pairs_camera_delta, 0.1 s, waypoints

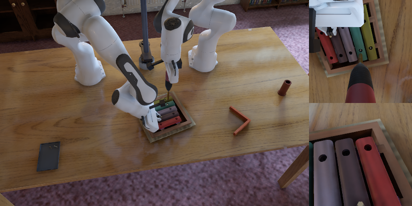R 20 75 1347, 70 36 62, 16 76 -63, 2. L 71 -137 1253, 0 64 77, -16 -76 63, 35. Camera 1137, 0 -64 -77

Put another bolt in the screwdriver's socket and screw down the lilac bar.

R: position x=-30 y=-17 z=-27 rotation rx=+0.0 ry=+0.0 rz=+0.1 grip=-2 | L: position x=-1 y=-25 z=-31 rotation rx=+0.4 ry=-0.4 rz=-0.1 grip=-10
